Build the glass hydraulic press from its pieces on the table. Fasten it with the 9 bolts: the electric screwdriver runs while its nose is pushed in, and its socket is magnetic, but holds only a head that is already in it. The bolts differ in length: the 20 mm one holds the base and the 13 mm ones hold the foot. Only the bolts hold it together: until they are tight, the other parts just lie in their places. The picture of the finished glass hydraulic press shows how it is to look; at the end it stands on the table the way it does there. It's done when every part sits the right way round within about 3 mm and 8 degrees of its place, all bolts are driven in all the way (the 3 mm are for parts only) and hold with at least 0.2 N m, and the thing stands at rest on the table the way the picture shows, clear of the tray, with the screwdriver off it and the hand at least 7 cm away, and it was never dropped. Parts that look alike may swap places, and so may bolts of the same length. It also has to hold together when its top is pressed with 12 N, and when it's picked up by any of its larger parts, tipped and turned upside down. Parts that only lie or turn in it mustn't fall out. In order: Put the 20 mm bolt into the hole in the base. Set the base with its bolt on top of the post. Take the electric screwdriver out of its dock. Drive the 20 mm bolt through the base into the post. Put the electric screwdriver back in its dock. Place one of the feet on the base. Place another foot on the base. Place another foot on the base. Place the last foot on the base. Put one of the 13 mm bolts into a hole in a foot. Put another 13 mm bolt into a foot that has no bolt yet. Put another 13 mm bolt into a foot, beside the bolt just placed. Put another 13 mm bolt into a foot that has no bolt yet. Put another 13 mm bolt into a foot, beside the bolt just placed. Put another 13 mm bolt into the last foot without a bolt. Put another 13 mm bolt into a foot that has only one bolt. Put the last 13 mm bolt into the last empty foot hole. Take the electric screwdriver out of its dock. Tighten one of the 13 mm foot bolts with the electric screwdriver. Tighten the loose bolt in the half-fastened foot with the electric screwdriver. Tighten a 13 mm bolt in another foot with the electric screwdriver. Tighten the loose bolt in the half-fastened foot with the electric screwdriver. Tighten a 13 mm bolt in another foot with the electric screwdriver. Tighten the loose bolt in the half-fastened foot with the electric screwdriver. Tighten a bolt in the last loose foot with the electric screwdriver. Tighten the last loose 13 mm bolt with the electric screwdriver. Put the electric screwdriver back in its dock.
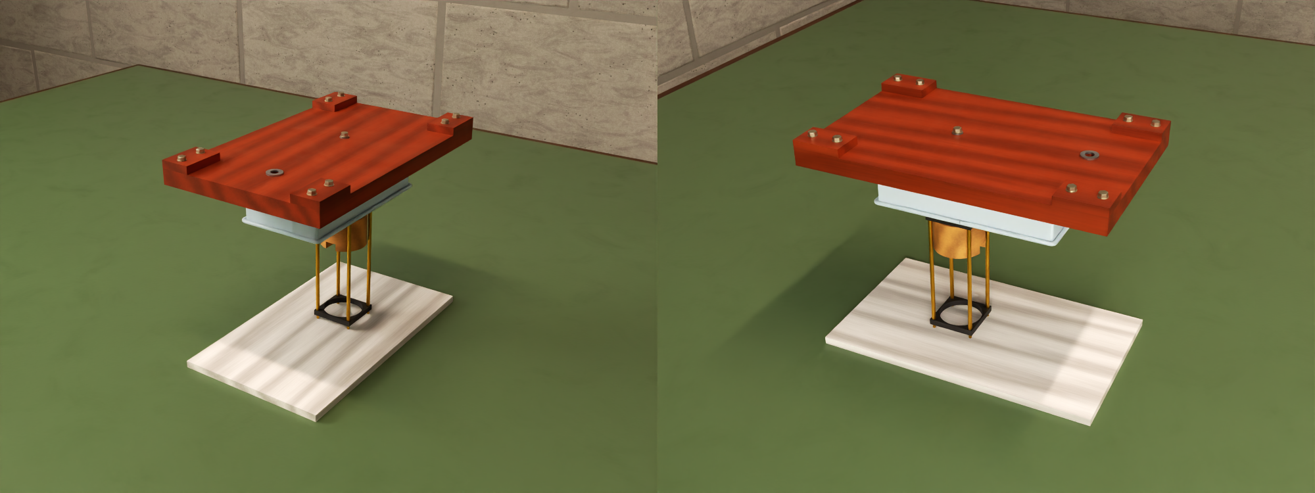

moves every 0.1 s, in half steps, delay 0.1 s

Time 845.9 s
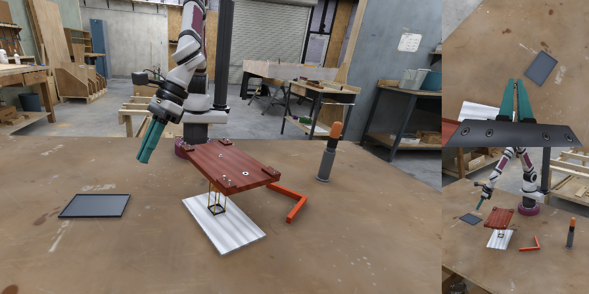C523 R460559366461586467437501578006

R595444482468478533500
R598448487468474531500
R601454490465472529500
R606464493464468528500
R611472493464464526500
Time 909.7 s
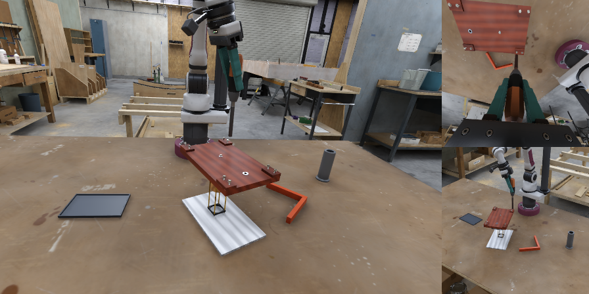C523 R510522398530594518450499587029

R494504495
hold
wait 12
R500500500
R500504500
R500506500
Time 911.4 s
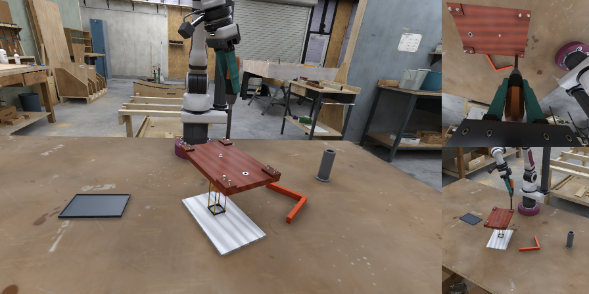C523 R508523397530594518450499587029

R500506500
R500506500
R500506500
hold
hold
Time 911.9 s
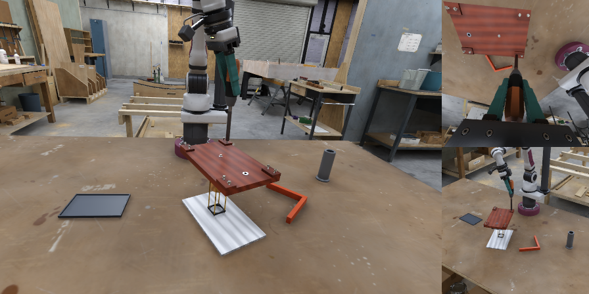C523 R508524397530594518450499587029

hold
R499504498
hold
R500506500
hold
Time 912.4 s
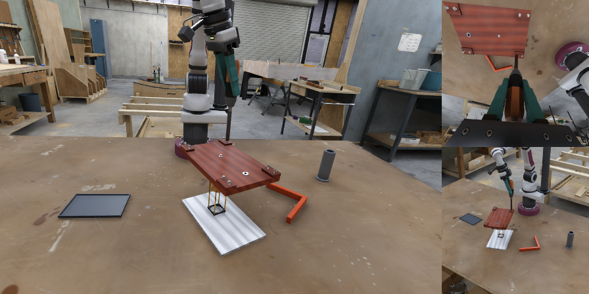C523 R508525397530594519450499587029

hold
hold
hold
hold
hold
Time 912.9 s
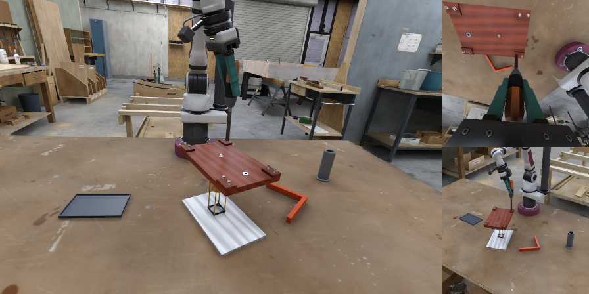C523 R508525397530594518450499587029

R500506500
hold
hold
hold
hold
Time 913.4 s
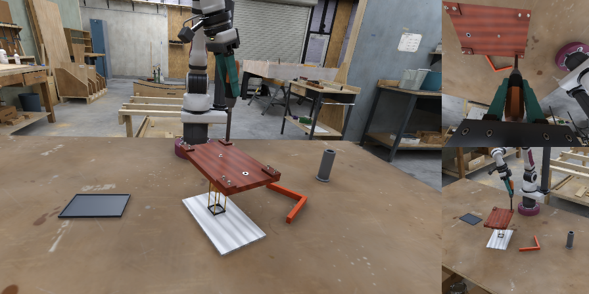C523 R508525397530594518450499587029

hold
hold
R499506498
hold
hold
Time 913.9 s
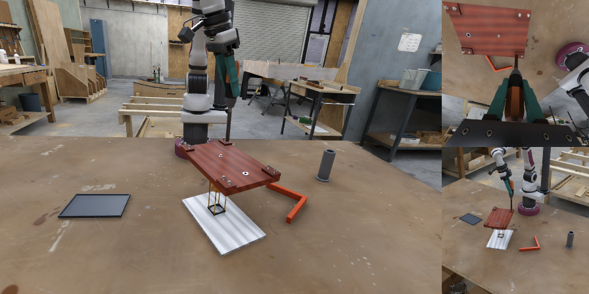C523 R508525397530594518450499587029

hold
R500504500
hold
hold
hold
